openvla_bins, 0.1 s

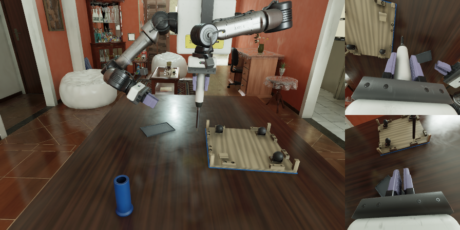R -78 -52 876, 84 54 5, -19 38 -91, 9. L 100 -103 756, -2 93 36, -99 -6 8, 30. Base. Camera 466, 1 -92 -39

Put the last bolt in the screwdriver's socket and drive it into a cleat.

128 128 128 128 128 128 26 140 133 118 128 126 127 3 128 128 128
